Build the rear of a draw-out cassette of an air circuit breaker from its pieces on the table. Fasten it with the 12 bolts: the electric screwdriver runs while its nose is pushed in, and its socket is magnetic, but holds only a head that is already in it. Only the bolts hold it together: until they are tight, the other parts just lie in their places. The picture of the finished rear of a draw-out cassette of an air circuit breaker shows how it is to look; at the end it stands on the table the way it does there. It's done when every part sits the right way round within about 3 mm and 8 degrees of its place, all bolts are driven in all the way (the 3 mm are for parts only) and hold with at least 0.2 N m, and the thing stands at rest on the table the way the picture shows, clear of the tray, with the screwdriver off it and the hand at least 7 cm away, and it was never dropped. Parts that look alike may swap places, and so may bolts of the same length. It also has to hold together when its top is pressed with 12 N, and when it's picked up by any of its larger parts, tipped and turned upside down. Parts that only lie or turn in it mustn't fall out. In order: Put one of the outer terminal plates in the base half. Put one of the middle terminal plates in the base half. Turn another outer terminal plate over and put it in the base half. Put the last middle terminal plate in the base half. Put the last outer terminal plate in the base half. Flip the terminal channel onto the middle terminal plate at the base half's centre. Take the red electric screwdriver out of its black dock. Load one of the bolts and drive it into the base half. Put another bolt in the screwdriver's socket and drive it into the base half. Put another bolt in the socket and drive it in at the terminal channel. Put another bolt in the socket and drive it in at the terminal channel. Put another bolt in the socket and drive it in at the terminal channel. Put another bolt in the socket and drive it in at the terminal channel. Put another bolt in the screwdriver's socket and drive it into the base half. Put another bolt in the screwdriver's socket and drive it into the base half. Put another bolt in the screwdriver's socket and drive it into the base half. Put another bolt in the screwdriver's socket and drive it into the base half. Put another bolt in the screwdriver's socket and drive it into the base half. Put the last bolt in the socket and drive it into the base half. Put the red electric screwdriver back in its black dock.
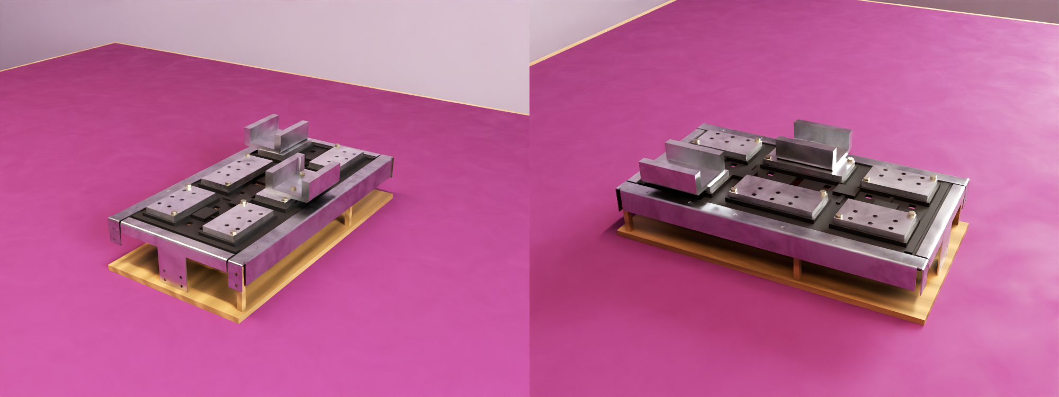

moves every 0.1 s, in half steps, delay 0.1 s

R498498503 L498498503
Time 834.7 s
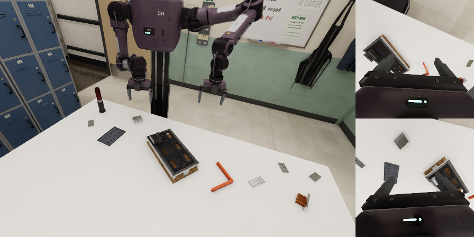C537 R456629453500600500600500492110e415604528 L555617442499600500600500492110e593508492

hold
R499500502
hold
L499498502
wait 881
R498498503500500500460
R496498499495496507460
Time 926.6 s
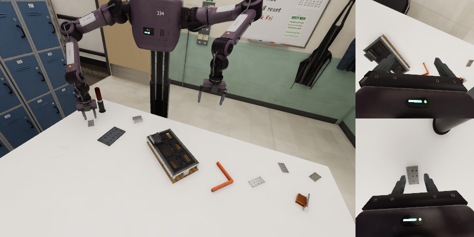C537 R367680466500600500591500542049e348558516 L555617441500600500600500492110e593508492

hold
hold
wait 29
R499510494e506506485
R499524487
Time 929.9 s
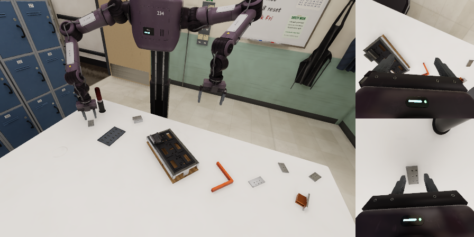C537 R367681465500600500591500542049e348558516 L555617441500600500600500492110e593508492

R499528487
R498528492501500498500
R498524496
R499516502
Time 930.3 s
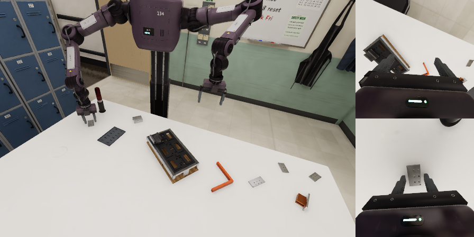C537 R367687462501600501591499542049e351562512 L555617441500600500600500492110e593508492

R501508503
hold
hold
R501498503498500499460
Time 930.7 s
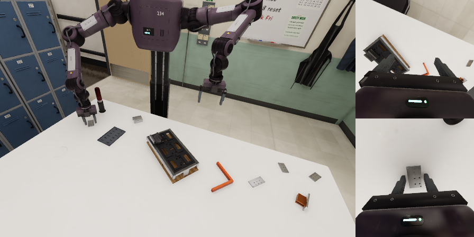C537 R367689463501600501591499542049e352563511 L555617442500600500600500492110e593508492

R501498503500500500460
R499498502499500502460
R500498500499500502460
R501498503500500500490
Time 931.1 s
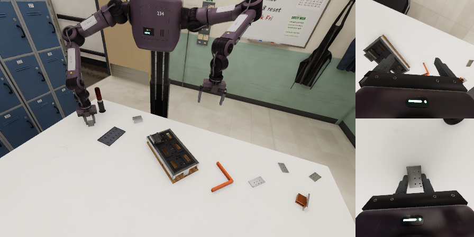C537 R367689463501600500591499542036e352563511 L555617441500600500600500492110e593508492

R502498501500500500490
R499498502500500500490
hold
hold
hold
R502498501
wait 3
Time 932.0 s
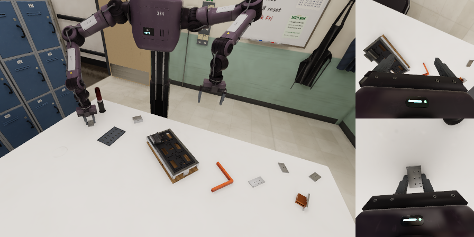C537 R367689463501600501591499542036e352563511 L555617441500600500600500492110e593508492

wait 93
R501494503
R501480503
R500462500500498500500
R500446500500494500500
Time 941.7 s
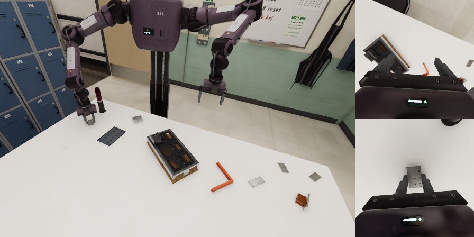C537 R367686463501600501591499542036e351562512 L554617441500600500600500492110e593508492

R497442498500486500500
R493452493500466500500
R493464488500450500500
R493470485498446499500
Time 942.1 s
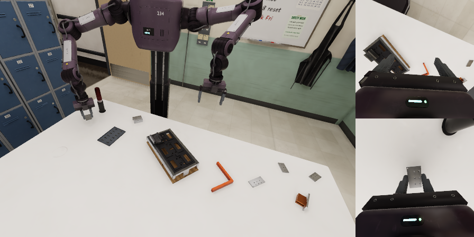C537 R366675461500600501581499559036e347556514 L555617442500600500600500492110e593508492

R490474486500444500500
R490478486500444500500
R492478487500444500500
R492476487500444500500
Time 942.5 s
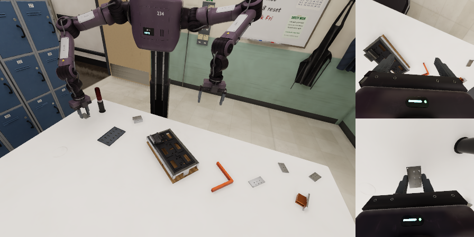C537 R364670458501600501548499588036e346553513 L554617441500600500600500492110e593508492

R492474487500442500500e499484487
R490474486498442499500
R490476486498444499500
R489478488499444502500
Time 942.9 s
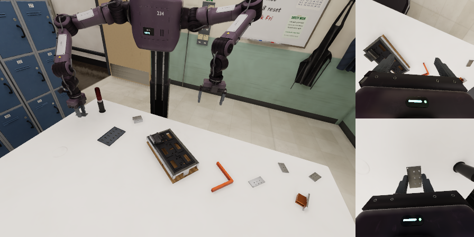C537 R362664454501600501505499600036e346549511 L554617441500600500600500492110e593508492

R490476486499444502500
R492476487500444500500
R492476487500444500500
R491476484500442500500
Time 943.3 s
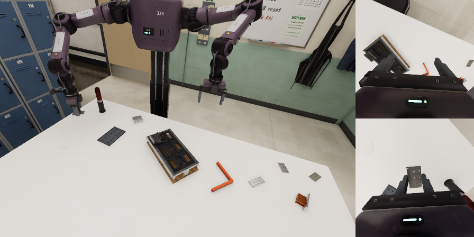C537 R360660451500600501468499595036e345547510 L554617441500600500600500492110e593508492

R490476486500442500500
R492476487500444500500
R491476489498444499500
R491476489498444499500
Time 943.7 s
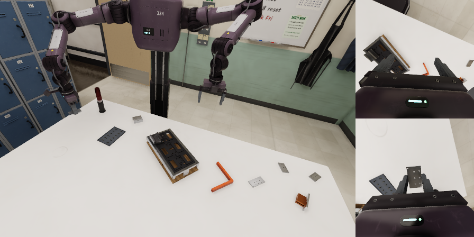C537 R357655447500600501426499567036e345545509 L554617441500600500600500492110e593508492

R490476486499444502500
R491476484499442502500e504486481
R493476485500442500500
R493476485500444500500
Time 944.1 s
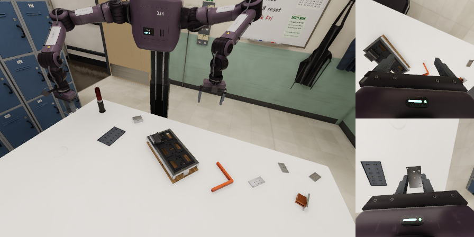C537 R355650444500600501404500529036e345543507 L554617441500600500600500492110e593508492

R492476487500444500500
R490474486500444500500
R492476487500444500500
R491478489500448500500
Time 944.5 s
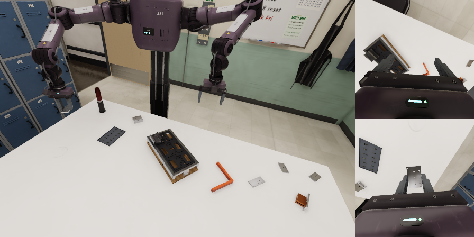C537 R353645440500600501401500485036e346540505 L554617441500600500600500492110e593508492

R492478490500452500500
R496482492500460500500
R497486493500470500500
R498490496499480502500
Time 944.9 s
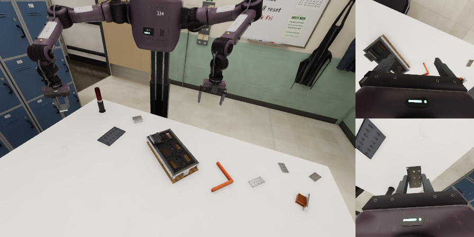C537 R351641438499600501412500453036e346539504 L554617441500600500600500492110e593508492

R498494499499488502500
R499496502500494500500
hold
hold
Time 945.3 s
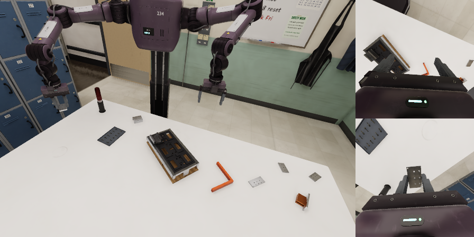C537 R350640437499600501416500446036e346538504 L554617441500600500600500492110e593508492

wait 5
B501503500
B502509500
B504515500
B506521500
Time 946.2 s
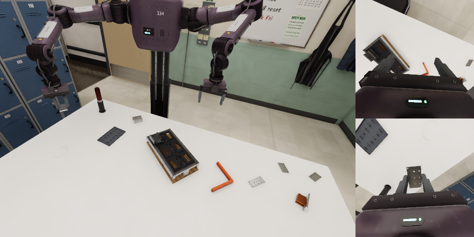C537 R351640437499600501416500446036e348538503 L555617441500600500600500492110e594508492

B507526500
B508531500
B509536500
B511541500
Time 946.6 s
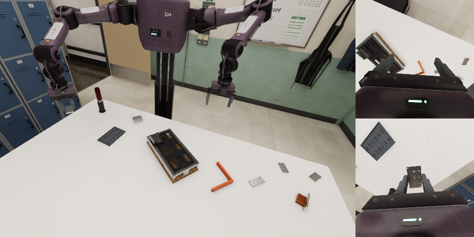C537 R363640433499600501416500446036e359538499 L567617437500600500600500492110e605508488

B512545500
B513549500
B514553501
B515556501
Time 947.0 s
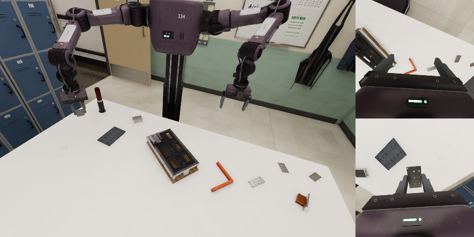C537 R382640426499600501416500446036e378538492 L586617430500600500600500492110e625508481

B515559500
B516561500
B516563500
B517564500
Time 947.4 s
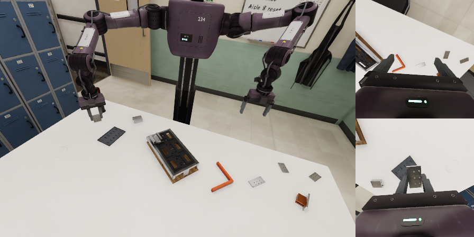C537 R408640417499600501416500446036e404538483 L612617421500600500600500492110e651508472

B517565500
B517566501
B517565501
B517564500
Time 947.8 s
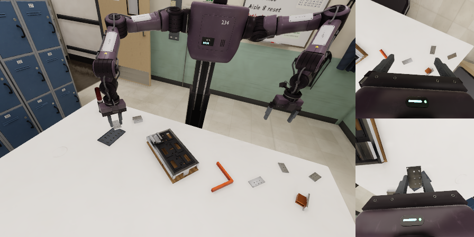C537 R437640407499600501416500446036e433538473 L641617411500600500600500492110e679508463

B517563500
B516562500
B515559500
B515556500
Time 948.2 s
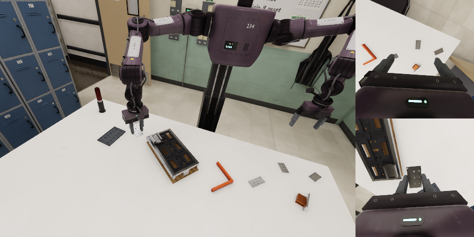C537 R465640397499600501416500445036e460538463 L669617402500600500600500492110e707508453

B514553500
B513550500
B512546500
B511541500
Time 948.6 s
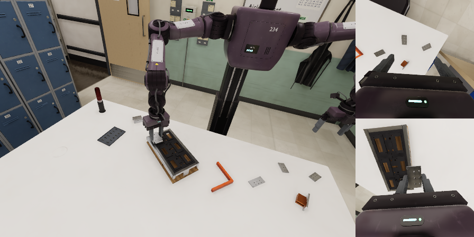C537 R489640389499600501416499445036e484538455 L693617394499600500600501492110e731508445

B510536500
B508532500
B507527500
B505521500
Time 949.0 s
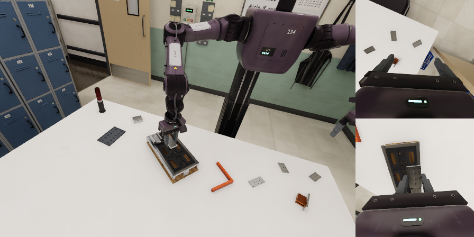C537 R505640383499600501416499445036e500538450 L709617388499600500600501492110e747508439

B504515500
B503509500
hold
hold
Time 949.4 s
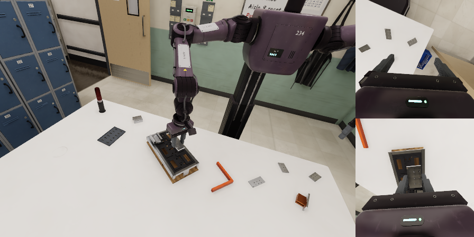C537 R513640381499600501416499445036e507538447 L717617385499600500600501492110e754508437

hold
hold
hold
hold
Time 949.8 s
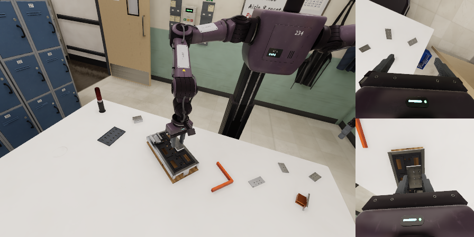C537 R512640381499600501416500446036e507538447 L715617386500600500600500492110e754508437

hold
hold
hold
hold
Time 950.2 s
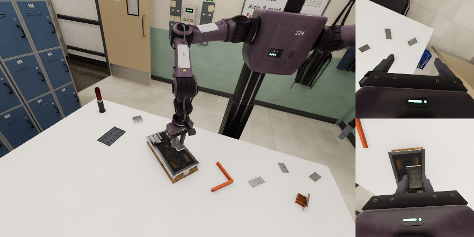C537 R512640381499600501416500445036e507538447 L716617385500600500600500492110e754508437

hold
hold
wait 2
R502500501 L501502503
R501510503e503514492 L501512503e497510493
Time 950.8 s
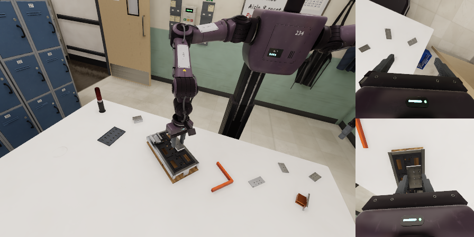C537 R512640381499600501416500446036e507538447 L716617385500600500600500492110e754508437

R501526503e503530495 L502526501e496528495
R501540503e502546494 L502540501e496542495
R502548501e502554497 L502548501e498550496
R501554503e503560495 L501554503e498556496
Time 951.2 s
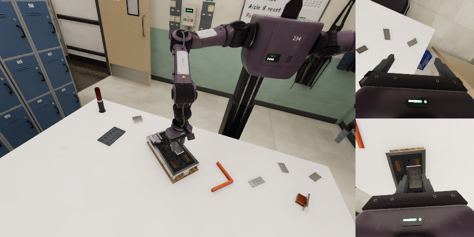C537 R512648381499600501416500446036e508544447 L716625385500600500600500492110e754514436

R502554501e502560494 L502556504e495556497
R502550501e501554496 L502552504e495552497
R501540503e499546494 L501544503e494544498
R501528503e499534494 L501530503e492530497
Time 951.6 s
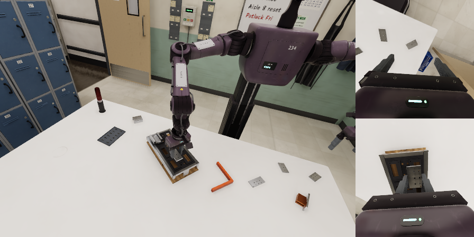C537 R512659381499600501416500446036e508557447 L716636385500600500600500492110e755527436

R501512503 L501514503
hold
hold
hold
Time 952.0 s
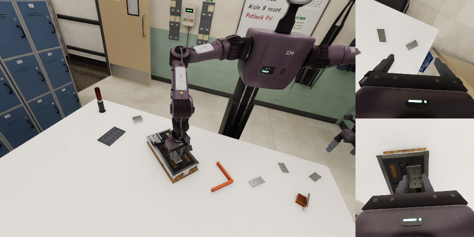C537 R512662381499600501416500446036e508561447 L716640385500600500600500492110e754531436

R502500501
hold
hold
hold
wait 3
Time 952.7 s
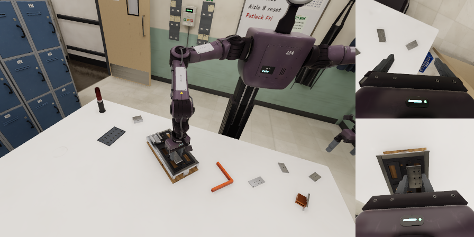C537 R512663381499600501416500445036e508561447 L716640385500600500600500492110e754531436

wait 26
R502502501
R501514498
R501526498
R502530497
R501526498
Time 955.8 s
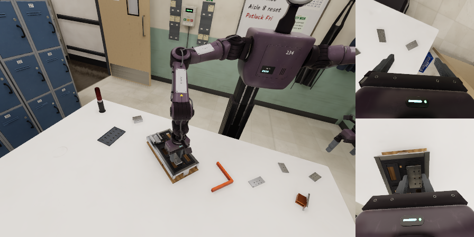C537 R512666380499600501416500446036e509562445 L716640385500600500600500492110e754531436

R501516498498502499500
R502508501
hold
hold
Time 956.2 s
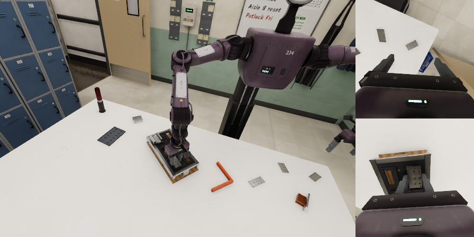C537 R512671379500600500416500446036e510564444 L716640385500600500600500492110e754531436

hold
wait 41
R498504503499500502500
R497510505498500503500
R498510506
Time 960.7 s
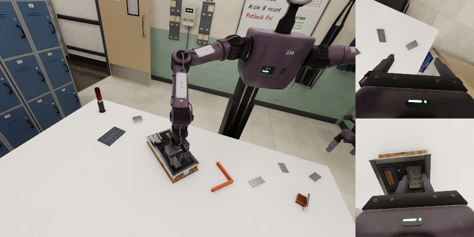C537 R512671379499600500416499446036e510564444 L716640385500600500600500492110e754531436

R499506504
R501502503
R502502501
hold
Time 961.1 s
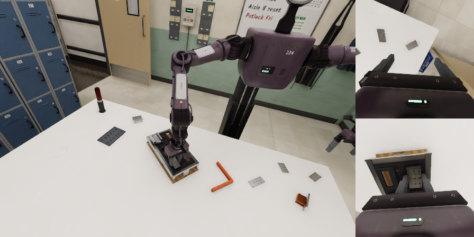C537 R512673380498600500416498446036e510565444 L716640385500600500600500492110e754531436

R501502503
hold
hold
hold
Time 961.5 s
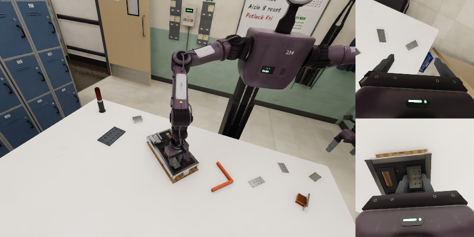C537 R512674380499600499416498446036e510565444 L716640385500600500600500492110e754531436

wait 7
R501502503499500502514
R501502503499500502510
hold
hold
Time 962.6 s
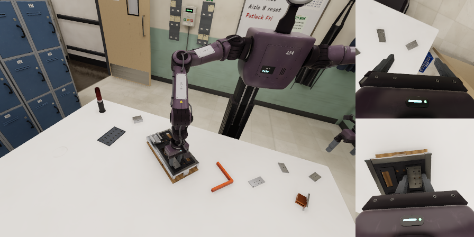C537 R512674380498600499416498446044e510565444 L716640386500600500600500492110e754531436

hold
hold
hold
hold
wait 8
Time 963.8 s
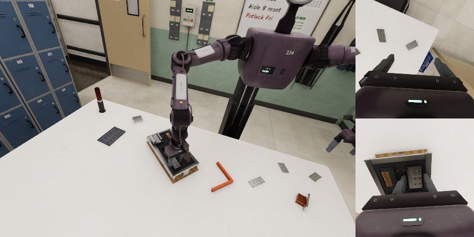C537 R512674380498600499416498446046e510565444 L716640385500600500600500492110e754531436

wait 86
R502494501 L504496501500500500460
R501480503 L517490497499500502460
R499462502 L534482489495500504460
R501452503 L550474483494500505500
R503450502 L563468478493498507460
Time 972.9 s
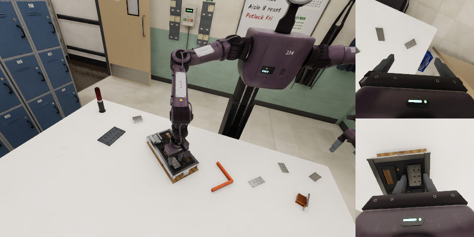C537 R511670380498600499416498446046e509564446 L720638384498600498600502492105e756532440

R503462502 L576464477490498508472
R502476501 L585462478486498510500
R501490503 L582468486485500511500
L577478494485502514500e505614549
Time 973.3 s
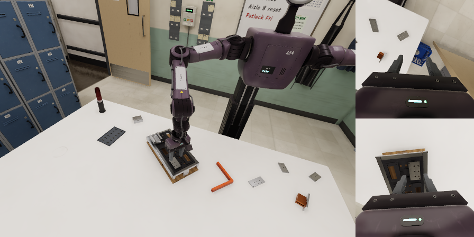C537 R512662380498600499416497446046e507561448 L736630378491599490599508493062e762544454

L575498500481506521500e496576548
L573518506475512526500
R499498502 L540546501472520527500
L499570494474528524500e493520510
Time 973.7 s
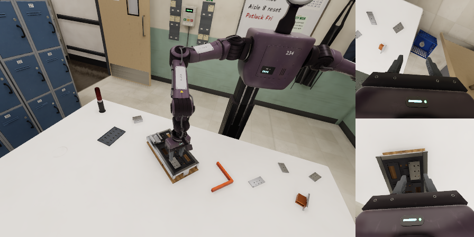C537 R512662380498600499416498446046e507561448 L752630377474594476596523485062e762567465

L469574486480532515500
L453564480484530509500
L448556481488528507500
L444548483491528503500
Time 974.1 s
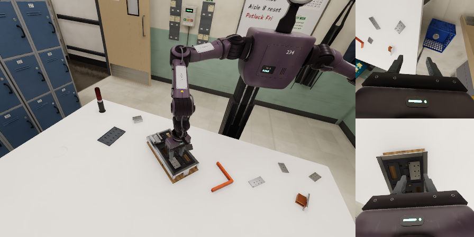C537 R512661380498600499416497446046e507560448 L748645374455584471586532460062e761569464

L442544482491528499500
L434544479492532497500
L425546475491538496500
L418544471490542493500
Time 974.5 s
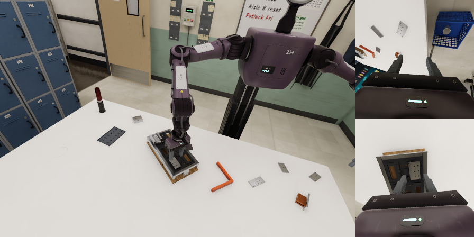C537 R512661380498600499416497446046e507560448 L735657369448582477574530439062e758575455

L415542471492544490500
L415538471492546487500
L417534472489550485500e457518425
L422528473488552482500
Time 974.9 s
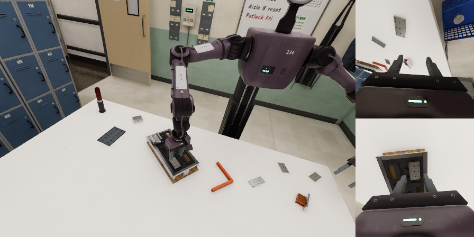C537 R512661380498600499416498446046e507560448 L716667362447584490550521416062e749585440

L423524474489550480500e449502422
L425522475489550480500
L432516475489550478500
L434512476489550478500
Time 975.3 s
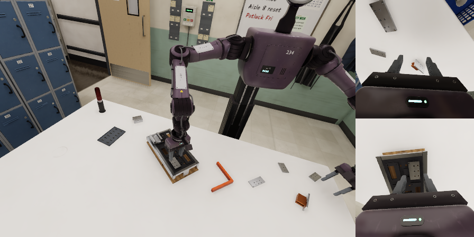C537 R512661380498600499416498446046e507560448 L699673356458591501515508401062e738586424

L435506475489550478500
L437502479487550477500
L439498480487550477500
L442498482487546477500
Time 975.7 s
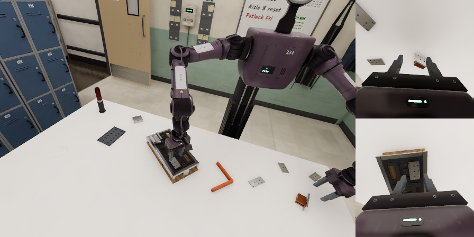C537 R511662380498600499416498446046e507560448 L684675350476597506476500403062e725585412

L445496484487544479500
L456496487491538482500
L466496489494528484500
L477496494495520489500
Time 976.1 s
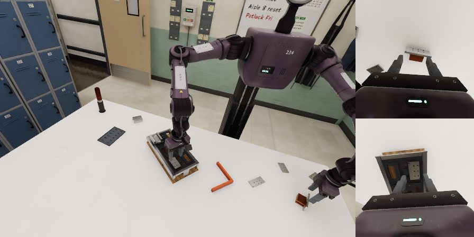C537 R511662380498600499416498446046e507560448 L672675346494600502445498417062e713583405

L487496498497514493500
L494498498
hold
L502498504500500500500
